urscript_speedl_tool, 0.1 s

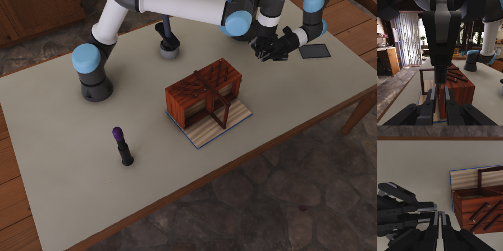R 287 853 918, 0 100 0, -87 0 -49, 4. L 315 889 934, -87 13 -48, -49 0 87, 14. Camera 1119, 0 83 55, 100 0 0

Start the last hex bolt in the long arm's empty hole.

speedl(in_tool([-0.003, 0.103, 0.007, 0.00, 0.00, 0.00]), a=5) # right
rq_move(255) # right
speedl(in_tool([0.007, -0.008, -0.095, 0.01, -0.23, -0.01]), a=5) # left
rq_move(213) # left
